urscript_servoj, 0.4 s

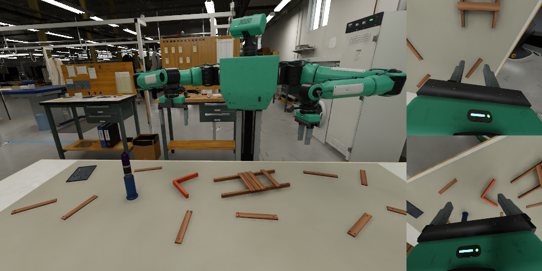R joints 85 62 -80 117 -90 96 -126, 506 -302 266, 0 -1 -100, -3 100 -1, 110. L joints 76 67 -85 133 79 -87 -3, 422 278 190, 4 -1 -100, -93 -36 -3, 46. Torso joints 653. Base. Camera 1326 107 515, -90 -29 -33, -30 95 -4
servoj([1.4873, 1.0769, -1.4047, 2.0487, -1.5687, 1.6738, -2.2042]) # right
rq_move(0) # right
servoj([1.3337, 1.1664, -1.4788, 2.3182, 1.3872, -1.5111, -0.0558]) # left
rq_move(149) # left
set_torso([0.653])
set_base([0.000, 0.000, 0.0000])

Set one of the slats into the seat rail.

servoj([1.4872, 1.0760, -1.4052, 2.0475, -1.5695, 1.6740, -2.2045]) # right
servoj([1.2084, 1.3608, -1.5561, 2.3256, 1.2668, -1.3693, -0.4934]) # left
set_base([0.000, 0.000, 0.0002])
